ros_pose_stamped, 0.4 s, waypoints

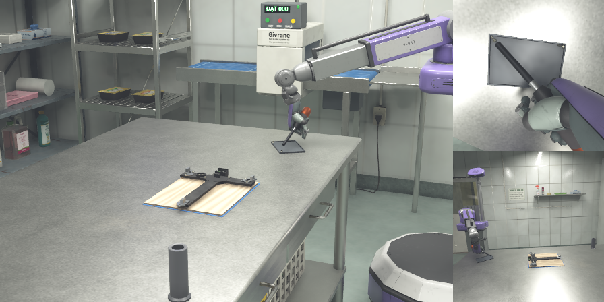R 506 327 48, -85 2 -53, 52 -10 -85, 0, tips 36 65 101, 19 31 74, 6 29 74, -8 26 70, -20 27 70. Base. Camera -76 2539 652, 37 -88 -28, -92 -38 -1
pose: {position: {x: 0.5055, y: 0.3274, z: 0.0483}, orientation: {x: -0.653, y: -0.580, z: 0.355, w: 0.333}}
gripper: {position: 0.0000}
thumb: {thumb_x: 0.0361, thumb_y: 0.0652, thumb_z: 0.1014}
index: {index_x: 0.0192, index_y: 0.0313, index_z: 0.0735}
middle: {middle_x: 0.0058, middle_y: 0.0292, middle_z: 0.0738}
ring: {ring_x: -0.0083, ring_y: 0.0256, ring_z: 0.0696}
little: {little_x: -0.0205, little_y: 0.0271, little_z: 0.0695}
base: {forward: 0.0000, left: 0.0000, turn_left: 0.000}

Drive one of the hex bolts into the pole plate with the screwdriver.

pose: {position: {x: 0.5029, y: 0.3285, z: 0.0303}, orientation: {x: -0.648, y: -0.578, z: 0.342, w: 0.358}}
thumb: {thumb_x: 0.0347, thumb_y: 0.0674, thumb_z: 0.1004}
index: {index_x: 0.0202, index_y: 0.0298, index_z: 0.0696}
middle: {middle_x: 0.0048, middle_y: 0.0292, middle_z: 0.0738}
ring: {ring_x: -0.0083, ring_y: 0.0286, ring_z: 0.0526}
little: {little_x: -0.0165, little_y: 0.0271, little_z: 0.0525}
base: {forward: 0.0000, left: -0.0001, turn_left: 0.000}
